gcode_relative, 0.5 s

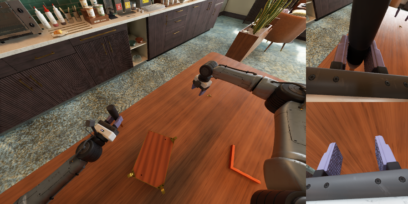R 518 -532 116, 0 0 -100, -100 -5 0, 60. L 521 18 182, 58 -82 0, -82 -58 0, 30. Base. Head -27 54. Camera 225 -33 646, 52 -27 -81, -45 -89 0

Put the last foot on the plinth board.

T1 G91 G1 X0.5 Y-100.2 Z-36.2 A-0.1 B0.2 C-38.4 S60.4
T2 G91 G1 X0.0 Y0.0 Z0.0 A0.0 B0.0 C0.0 S0.0
